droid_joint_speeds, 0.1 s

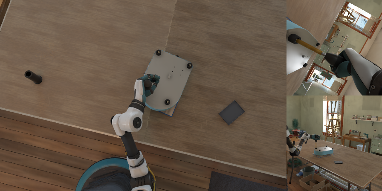R joints 18 13 105 -35 -58 -40, 540 -446 242, 23 -94 -25, 97 24 -4, 0, tips 15 44 121, 21 49 125, 5 47 123, -13 47 121, -27 52 109. Torso joints 319. Base. Camera 307 -311 1259, 18 -6 -98, -30 -95 0

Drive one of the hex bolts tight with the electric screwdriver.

[-0.02, 0.02, 0.02, 0.01, -0.01, 0.01, 1.00, 0.000, 0.000, 0.000, 0.000, 0.000, 0.000, 0.000, 0.000, 0.000, 0.000, 0.000, 0.000, 0.000, 0.000, 0.000, 0.000, 0.000, 0.000, 0.00]
